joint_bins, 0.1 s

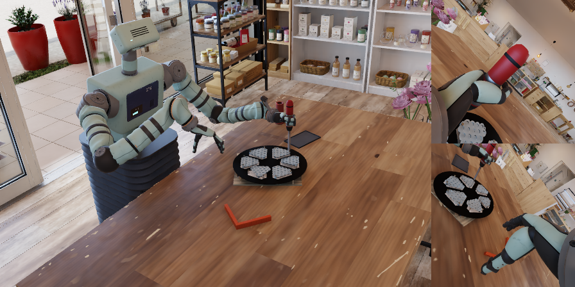R joints 71 49 -36 110 94 -101 60, 542 -99 217, 1 0 -100, 82 57 1, 81, tips 13 -11 103, 18 87 105, 3 89 105. L joints 33 29 3 93 46 -31 94, 684 268 193, 64 -76 0, -76 -64 9, 0, tips 29 -53 86, 17 -30 58, 5 -30 57. Torso joints 184. Base. Camera 1442 -1170 1007, -55 68 -48, 80 60 -7

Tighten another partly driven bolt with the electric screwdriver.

128 128 128 128 128 128 128 255 128 128 128 128 128 128 128 128 128 128 128 128 128 128 128 128 0 128 128 128 128 128 128 128 128 128 128 128 128 128
